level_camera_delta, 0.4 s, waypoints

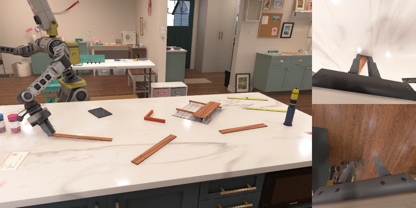R -1252 415 1777, 0 100 0, -61 0 79, 57. L -518 531 1019, 48 88 -3, 6 0 100, 22. Base. Camera 559, 1 34 94, 100 -2 0

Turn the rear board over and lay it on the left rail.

R500500500500500500500 L509500532500464496491 B500500500
